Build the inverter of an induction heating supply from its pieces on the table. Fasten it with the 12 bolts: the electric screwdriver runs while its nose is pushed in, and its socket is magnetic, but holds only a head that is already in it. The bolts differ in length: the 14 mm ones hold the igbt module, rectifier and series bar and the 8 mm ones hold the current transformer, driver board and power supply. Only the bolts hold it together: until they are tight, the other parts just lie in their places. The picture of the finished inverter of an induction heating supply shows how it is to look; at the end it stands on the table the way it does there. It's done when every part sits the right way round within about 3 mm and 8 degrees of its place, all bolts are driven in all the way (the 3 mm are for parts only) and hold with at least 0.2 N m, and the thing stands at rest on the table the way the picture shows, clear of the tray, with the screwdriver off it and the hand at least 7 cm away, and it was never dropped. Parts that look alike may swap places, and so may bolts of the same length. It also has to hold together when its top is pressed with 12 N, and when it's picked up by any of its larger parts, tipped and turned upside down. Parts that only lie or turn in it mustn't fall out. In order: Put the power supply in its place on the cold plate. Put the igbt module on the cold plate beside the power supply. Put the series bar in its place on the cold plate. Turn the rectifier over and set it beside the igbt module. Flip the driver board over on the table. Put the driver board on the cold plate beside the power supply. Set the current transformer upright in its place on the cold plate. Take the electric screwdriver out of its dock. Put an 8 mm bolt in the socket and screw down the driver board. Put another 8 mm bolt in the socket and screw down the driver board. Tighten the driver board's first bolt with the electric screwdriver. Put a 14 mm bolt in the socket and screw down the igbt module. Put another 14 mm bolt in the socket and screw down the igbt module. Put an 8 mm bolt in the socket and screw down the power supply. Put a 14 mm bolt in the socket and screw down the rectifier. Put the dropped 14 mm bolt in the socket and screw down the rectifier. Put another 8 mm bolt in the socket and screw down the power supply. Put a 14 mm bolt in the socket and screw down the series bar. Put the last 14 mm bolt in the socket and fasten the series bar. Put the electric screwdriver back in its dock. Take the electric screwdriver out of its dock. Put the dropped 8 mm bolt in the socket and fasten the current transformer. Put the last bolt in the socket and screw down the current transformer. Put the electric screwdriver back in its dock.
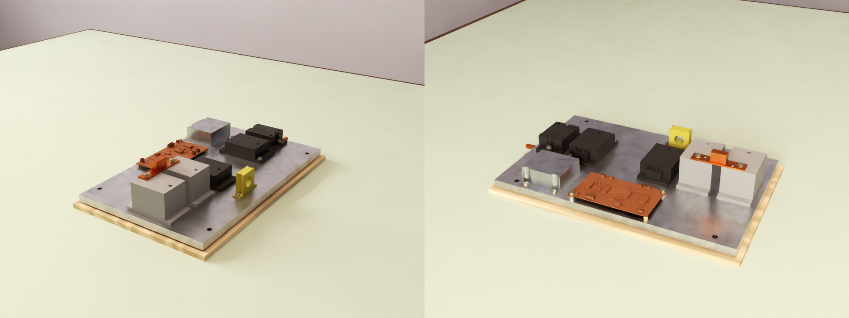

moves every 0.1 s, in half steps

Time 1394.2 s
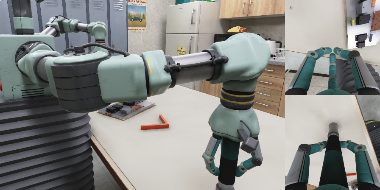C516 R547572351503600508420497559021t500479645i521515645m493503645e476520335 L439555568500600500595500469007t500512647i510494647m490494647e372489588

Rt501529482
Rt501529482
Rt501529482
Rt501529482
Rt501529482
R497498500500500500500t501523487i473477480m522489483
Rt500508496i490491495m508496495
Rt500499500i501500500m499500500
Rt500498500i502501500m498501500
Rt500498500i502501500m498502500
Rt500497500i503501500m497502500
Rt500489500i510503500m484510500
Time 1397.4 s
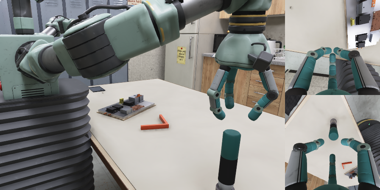C516 R547538350503600508420497559052t500466647i530517647m471517647e481507341 L439555567500600500595500469007t500512647i510494647m490494647e372489588

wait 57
R496496499t500502499i498499499m502499499
R493496495497500500500t500507498i492495498m508496498
R491500491493500500500t500512496i485492495m514492495
R491506489489500502500t500515495i481489492m518489492
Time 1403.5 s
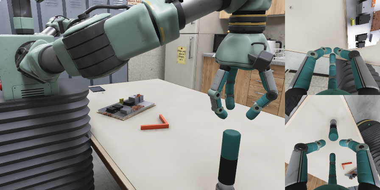C516 R547538350503600507420498559037t500473645i523513645m477513645e481507341 L439555567500600500595500469007t500512647i510494647m490494647e372489588

R492512487489500502500t500495502i505503502m495503502
R492518487489500502500
R491520489490500503500
R493518493
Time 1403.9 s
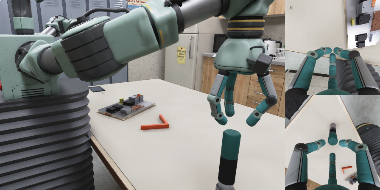C516 R546541347501600501419501559044t500469646i526515646m474515646e480508340 L439555567500600500595500469007t500512647i510494647m490494647e372489588

R495514497
hold
hold
hold
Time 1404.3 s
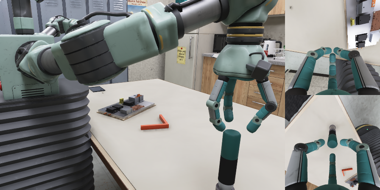C516 R546543347501600499420501559048t500468647i527516647m473516646e480509339 L439555567500600500595500469007t500512647i510494647m490494647e372489588

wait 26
R497500500
R496510502
R496524502
R496542502501500498500
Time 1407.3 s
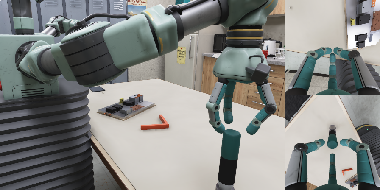C516 R546545347501600499419501559048t500468647i527516647m473516646e480510339 L439555567500600500595500469007t500512647i510494647m490494647e372489588

R496556502
R496566502
R496570502
R499570502
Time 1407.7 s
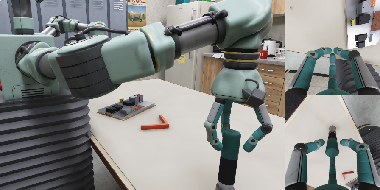C516 R546555347501600500419501559048t500468647i527516647m473516646e478516337 L439555567500600500595500469007t500512647i510494647m490494647e372489588

R499568502
R497568500
R497560500
R496548499
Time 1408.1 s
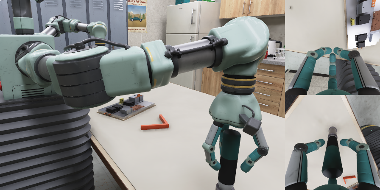C516 R546567347501600500419501559048t500468647i527516647m473516646e477519336 L439555567500600500595500469007t500512647i510494647m490494647e372489588

R497534500
R497522500
R497514500
R497508500
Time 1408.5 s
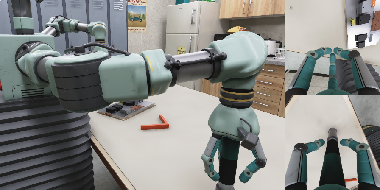C516 R546572347501600500420501559048t500468647i527516647m473516646e476520335 L439555567500600500595500469007t500512647i510494647m490494647e372489588

R496506502
R496504499
hold
R497504498
Rt500505500i496497500m504498500
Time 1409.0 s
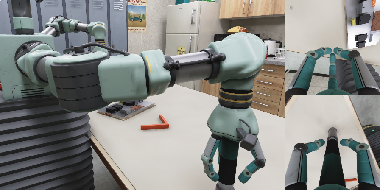C516 R546572348502600500419501559048t500468647i527516647m473516646e476521335 L439555568500600500595500469007t500512647i510494647m490494647e372489588

hold
Rt500505500i496497500m504498500
Rt500505500i495498500m504497500
Rt500505500i495498500m504497500
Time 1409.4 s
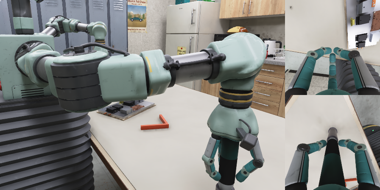C516 R546572348502600500420501559037t500474647i523513647m477513646e476521335 L439556568500600500595500469007t500512647i510494647m490494647e372489588

Rt500505500i495498500m504498500
Rt500500499i499500500m504498500
Rt500499499m504498500
Rt500503499i498498499m501500500
Rt500515495i484490492m513492493
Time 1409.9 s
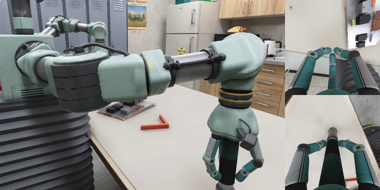C516 R546572348502600500420501559032t500474647i521513647m481511647e476521335 L439555568500600500595500469007t500512647i510494647m490494647e372489588

Rt500526488i470482481m527484482
Rt500534480i461478469m536479470
hold
Rt500532481i463478470m535479471
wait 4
R496498499
R496488499
R496468499
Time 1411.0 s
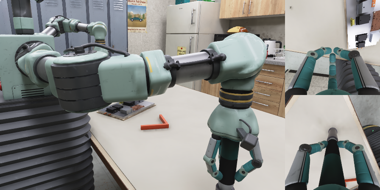C516 R546572347501600500419501559027t500478646i518511646m482511646e476521335 L439556568500600500595500469007t500512647i510494647m490494647e372489588

R497442500
R496416502
R498398503
R495392504
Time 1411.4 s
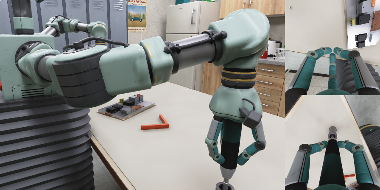C516 R546562347501600500420501559027t500478646i519511646m482511646e477518336 L439555567500600500595500469007t500512647i510494647m490494647e372489588

R497392505e518452520
R492402514
R487414530
R478436553
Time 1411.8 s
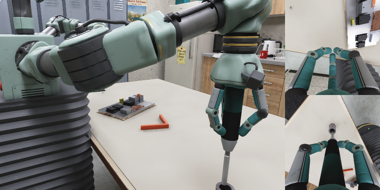C516 R545547349502600500420501559027t500478646i519511646m482511646e479512338 L439555567500600500595500469007t500512647i510494647m490494647e372489588

R470458581
R463476606
R458486619
R453492626
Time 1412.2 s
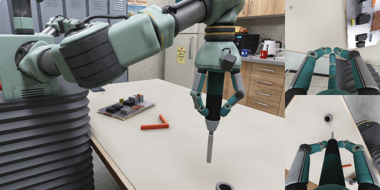C516 R540542366502600500420502559027t500478646i518511646m482511646e480511339 L439555567500600500595500469007t500512647i510494647m490494647e372489588

R453492626
R453492626
R453494626
R452494628i464477470m535478470
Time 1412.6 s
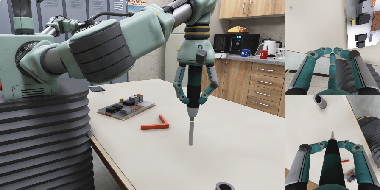C516 R534542383502600499420502559027t500478646i518511646m482511646e483509342 L439555567500600500595500469007t500512647i510494647m490494647e372489588

R454496629
R452496630e542474549
R452498630
R451496629
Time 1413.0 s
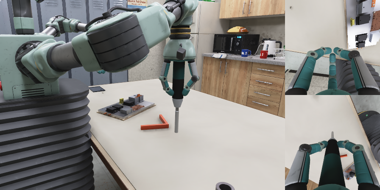C516 R526542406502600499419502559027t500478646i519511646m482511646e489506349 L439555568500600500595500469007t500512647i510494647m490494647e372489588

R451496629
R454494629
R454496629
R455496627
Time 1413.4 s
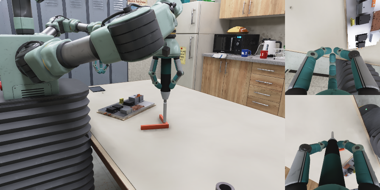C516 R519542427502600500419502559027t500478646i518511646m482511646e497502360 L439555568500600500595500469007t500512647i510494647m490494647e372489588

R455496627
R457494624e547482604
R458494619
R464496604m535477470
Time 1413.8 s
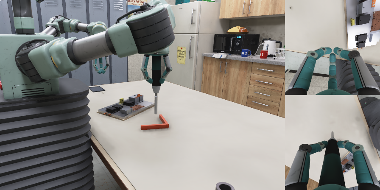C516 R513542446502600500420501559027t500478646i518511646m482511646e504499376 L439555568500600500595500469007t500512647i510494647m490494647e372489588

R470498581
R481496555
hold
hold
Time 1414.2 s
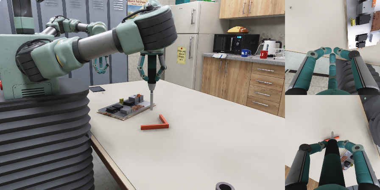C516 R510542456501600500419501559027t500478646i518511646m482511646e507498386 L439556568500600500595500469007t500512647i510494647m490494647e372489588

R496496502
Rm534477470
hold
hold
Ri464478471
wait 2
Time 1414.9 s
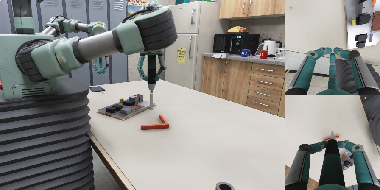C516 R509542456501600501420501559027t500478646i518511646m482511646e508499387 L439556568500600500595500469007t500512647i510494647m490494647e372489588

B500504500
B500511500
B500521500
R494492505 B500531500
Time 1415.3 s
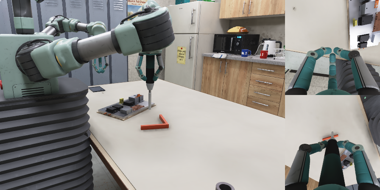C516 R508543458501600501420500559027t500478646i518511646m482511646e505499390 L437555570500600501595501469007t500512647i510494647m490494647e370489592

B500540500
B500547500
B500554500
B501560500
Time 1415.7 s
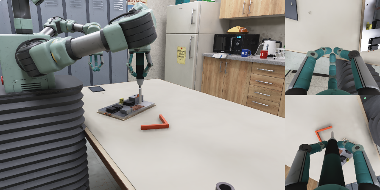C516 R496542479501600501419501559027t500478646i518511646m482511646e496498407 L426555591500600500595500469007t500512647i510494647m490494647e360489609

B501564500
B500567500
B500569500
Rm534476470 B500569500
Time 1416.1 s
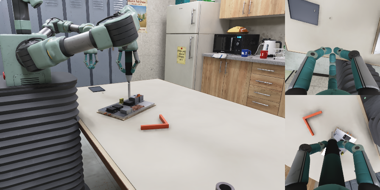C516 R484542500501600501420501559027t500478646i518511646m482511646e482498431 L414556612500600500595500469007t500512647i510494647m490494647e347489633

B500568501
B500565501
Ri465477471 B500561500
B500556500
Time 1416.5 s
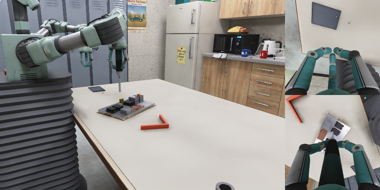C516 R469542528501600500419501559027t500478646i518511646m482510646e469498455 L398556640500600500595500469007t500512647i510494647m490494647e333489657

B500550500
B501542500
B500533500
B500524500
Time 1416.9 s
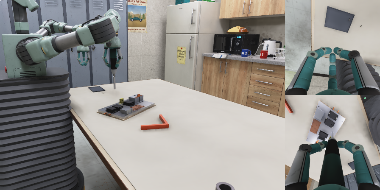C516 R461542542501600500419501559027t500478646i518511646m482510646e459499471 L390556654500600500595500469007t500512647i510494647m490494647e324489673

B500514500
hold
hold
hold
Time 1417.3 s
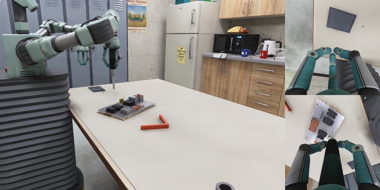C516 R460542543501600501419501559027t500478646i518511646m482510646e458499474 L389555655500600500595500469007t500512647i510494647m490494647e322489676

hold
hold
hold
hold
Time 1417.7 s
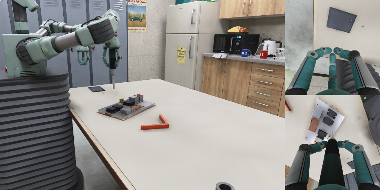C516 R460542544501600501419501559027t500478646i518511646m482510646e458498474 L389556656500600500595500469007t500512647i510494647m490494647e322489676

hold
hold
hold
hold
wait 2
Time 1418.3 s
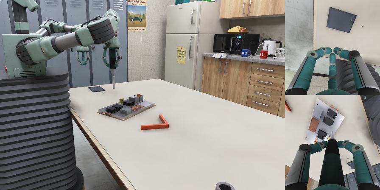C516 R460542544501600501419501559027t500478646i518511646m482510646e458498474 L389556656500600500595500469007t500512647i510494647m490494647e322489676

hold
hold
hold
hold
hold
hold
hold
hold
hold
hold
hold
hold
hold
hold
hold
hold
hold
hold
hold
hold
Rm534476469
hold
hold
hold
hold
hold
hold
hold
hold
hold
hold
hold
hold
hold
Ri466477472
hold
hold
hold
hold
hold
hold
hold
hold
hold
hold
hold
hold
hold
hold
Rm534475469
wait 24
Ri466477473
hold
hold
hold
hold
hold
hold
hold
hold
hold
hold
hold
hold
hold
hold
hold
hold
hold
hold
hold
hold
hold
Ri467477473
hold
hold
hold
hold
L502500497500494500500
Rt499531482 L507506493500486500500
L516514487500472500500
